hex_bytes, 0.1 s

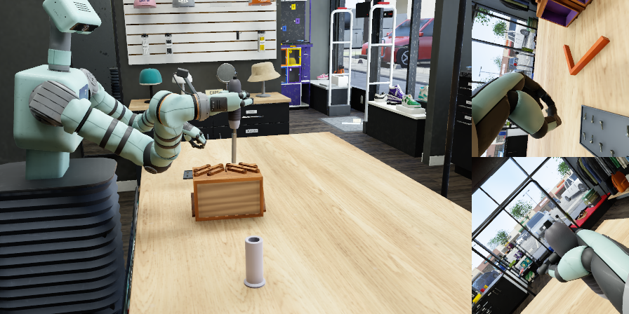R 21 153 1121, 54 -4 84, 84 4 -54, 0, tips 11 45 98, 17 27 97, 5 36 64. L -144 424 1652, 33 88 33, -84 11 54, 0, tips 14 -34 90, 16 -45 92, 6 -36 59. Base. Camera 543, -1 27 96, 100 3 0

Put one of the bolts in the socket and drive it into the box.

7F174A8C28787F8801FFF8008008008008008008008008007E97D87B583473F843FFF800800800800800800800800800800800800
